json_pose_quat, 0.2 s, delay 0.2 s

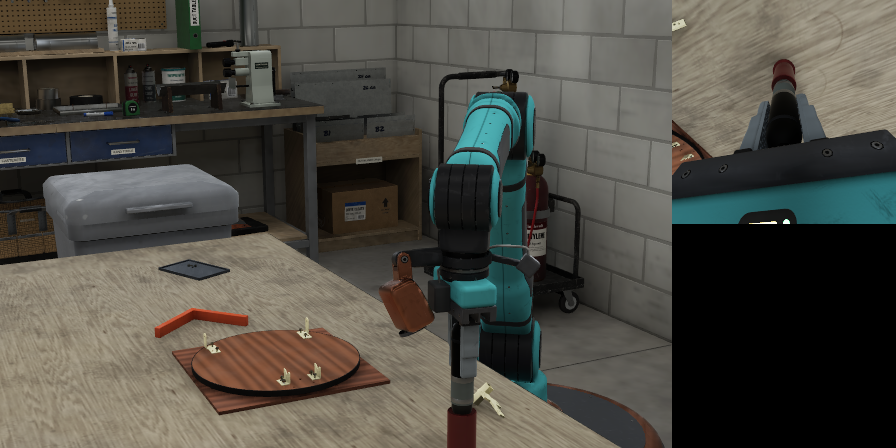R 572 659 162, 0 0 -100, 18 98 0, 31. Camera 1220 1724 644, -39 -89 -23, -91 41 -2
{"arm": {"position": [0.572, 0.659, 0.162], "rotation": [0.001, 0.090, 0.996, -0.001], "gripper": 0.031}}

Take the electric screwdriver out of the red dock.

{"arm": {"position": [0.572, 0.660, 0.185], "rotation": [0.001, 0.090, 0.996, 0.000], "gripper": 0.000}}
